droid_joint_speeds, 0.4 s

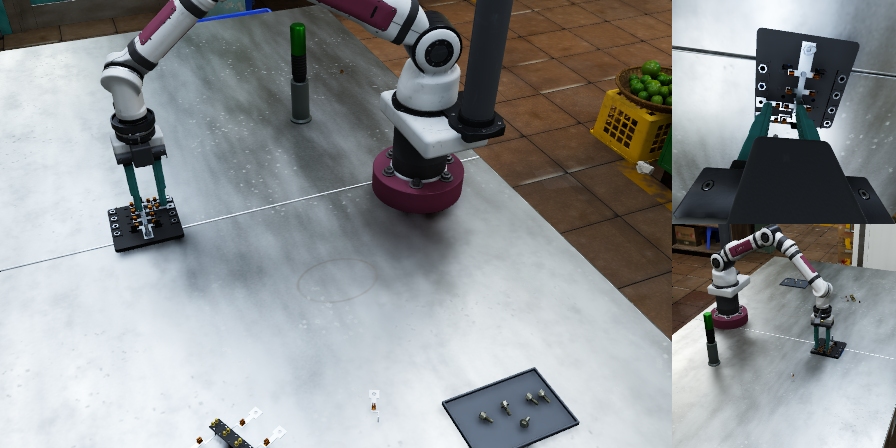R joints 12 55 77 -14 56 -119, 481 -101 29, 1 1 -100, 100 3 1, 31. Camera 518 875 728, -29 -72 -63, -93 37 0

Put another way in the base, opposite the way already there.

[0.00, -0.03, 0.00, -0.01, 0.03, -0.01, 0.52]
